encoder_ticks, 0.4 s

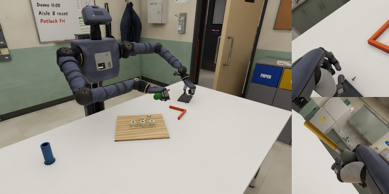R joints 63 12 -85 98 -6 -61 66, 583 130 163, 58 16 -80, 66 49 57, 0, tips 36 62 103, 19 35 72, 5 33 72, -8 28 69, -21 28 68. L joints 43 87 -71 90 111 -23 -18, 486 500 57, 5 -18 -98, -99 9 -7, 3, tips 18 -34 106, 18 -60 107, 6 -43 74, -10 -40 66, -21 -39 59. Torso joints 666. Camera 1186 -616 624, -66 63 -41, 69 73 0
2760,2181,1079,3164,1983,1359,2804,0,36,62,103,19,35,72,5,33,72,-8,28,69,-21,28,68,2540,3040,1239,3074,3315,1789,1847,3,18,-34,106,18,-60,107,6,-43,74,-10,-40,66,-21,-39,59,666

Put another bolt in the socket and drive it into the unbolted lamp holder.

2762,2181,1080,3166,1988,1356,2801,0,34,66,102,21,46,55,4,43,56,-10,42,50,-22,41,46,2521,3034,1206,3140,2800,1853,2464,3,18,-34,106,18,-60,107,6,-44,74,-10,-40,66,-21,-39,59,666
